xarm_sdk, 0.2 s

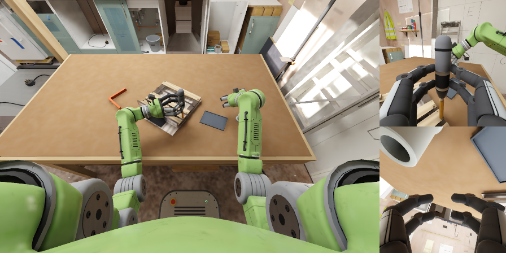R 631 -232 869, 74 0 -67, -26 92 -29, 30, tips 18 -23 131, 18 23 131, -18 23 131, -18 -23 131. L 539 46 929, 34 -94 0, -94 -34 0, 23, tips 19 19 145, 18 -20 146, -18 -20 146, -18 19 146. Base. Head 0 58. Camera 102 0 1409, 53 0 -85, 0 -100 0
right.set_servo_cartesian([631.2, -232.2, 869.4, -156.6, 43.0, -147.6])
right.set_gripper_position(205)
right.move_thumb(18.3, -23.5, 130.9)
right.move_index(18.4, 22.9, 130.8)
right.move_middle(-18.4, 22.7, 130.8)
right.move_ring(-18.4, -23.1, 130.8)
left.set_servo_cartesian([539.4, 45.6, 929.0, -71.7, -89.9, -178.2])
left.set_gripper_position(158)
left.move_thumb(19.0, 19.3, 145.5)
left.move_index(18.4, -20.2, 145.9)
left.move_middle(-18.4, -20.3, 146.1)
left.move_ring(-18.4, 19.2, 145.7)
base.move(0.0, 0.0, 0.0)
head.move(0.0, 57.9)

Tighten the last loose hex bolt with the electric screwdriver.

right.set_servo_cartesian([631.0, -232.4, 869.6, -156.6, 43.0, -147.6])
right.move_index(18.4, 23.3, 130.9)
right.move_middle(-18.4, 22.5, 130.8)
right.move_ring(-18.4, -23.2, 130.7)
left.set_servo_cartesian([539.2, 45.6, 923.6, 0.1, -89.9, -250.1])
left.set_gripper_position(55)
left.move_thumb(19.3, -10.7, 130.4)
left.move_index(17.4, 23.8, 119.0)
left.move_middle(-19.4, 23.7, 118.2)
left.move_ring(-19.4, -24.5, 116.0)
base.move(0.0, -0.1, 0.0)
